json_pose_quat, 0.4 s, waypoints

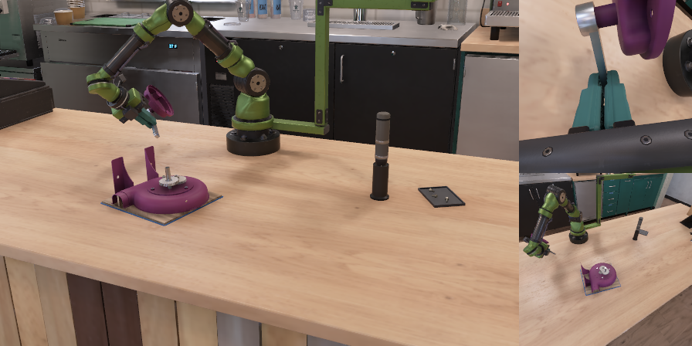R 146 -282 96, -68 27 -68, -31 73 61, 7. Camera 1647 826 614, -84 -41 -36, -43 90 -2
{"arm": {"position": [0.146, -0.282, 0.096], "rotation": [0.313, 0.267, -0.876, -0.251], "gripper": 0.007}}

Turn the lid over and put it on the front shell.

{"arm": {"position": [0.152, -0.288, 0.114], "rotation": [0.383, 0.203, -0.891, -0.136], "gripper": 0.000}}
